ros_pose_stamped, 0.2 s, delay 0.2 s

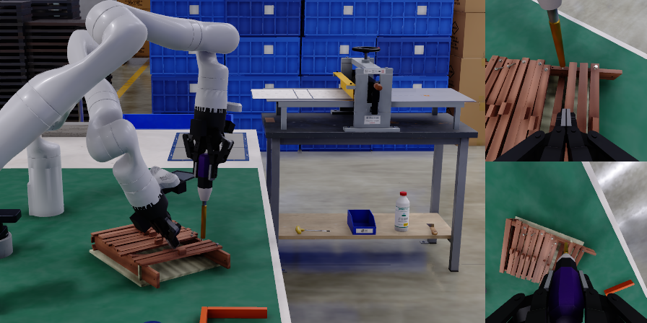R 530 -28 224, -9 -10 -99, 83 -55 -2, 34. L 453 -107 76, 35 40 -85, 67 -74 -8, 0. Camera 585 -1731 669, 2 97 -24, 100 -2 0
right_pose: {position: {x: 0.5298, y: -0.0284, z: 0.2236}, orientation: {x: 0.879, y: 0.472, z: -0.064, w: 0.023}}
right_gripper: {position: 0.0336}
left_pose: {position: {x: 0.4527, y: -0.1067, z: 0.0760}, orientation: {x: -0.901, y: -0.333, z: -0.243, w: 0.134}}
left_gripper: {position: 0.0000}

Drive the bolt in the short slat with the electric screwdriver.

right_pose: {position: {x: 0.5302, y: -0.0279, z: 0.2243}, orientation: {x: 0.879, y: 0.472, z: -0.067, w: 0.016}}
right_gripper: {position: 0.0000}
left_pose: {position: {x: 0.4520, y: -0.1055, z: 0.0644}, orientation: {x: -0.902, y: -0.331, z: -0.240, w: 0.137}}
left_gripper: {position: 0.0001}
